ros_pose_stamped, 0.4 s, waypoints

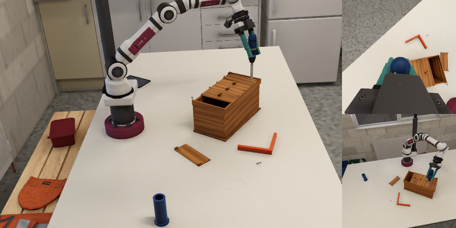R 561 67 298, 31 -37 -87, -77 -64 0, 33. Camera 363 -1603 975, -8 87 -49, 100 5 -8
pose: {position: {x: 0.5609, y: 0.0667, z: 0.2980}, orientation: {x: 0.877, y: -0.410, z: 0.229, w: 0.107}}
gripper: {position: 0.0333}

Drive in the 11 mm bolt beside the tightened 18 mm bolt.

pose: {position: {x: 0.5612, y: 0.0652, z: 0.2837}, orientation: {x: 0.877, y: -0.410, z: 0.229, w: 0.107}}
gripper: {position: 0.0000}
